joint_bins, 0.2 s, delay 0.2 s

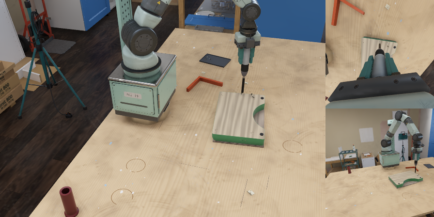R joints -42 31 -16 112 13 39 81, 388 184 983, 0 0 -100, 90 44 0, 32. Camera 557 -1236 1749, -30 76 -58, 94 34 -5

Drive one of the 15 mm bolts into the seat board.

127 129 128 127 128 127 129 0
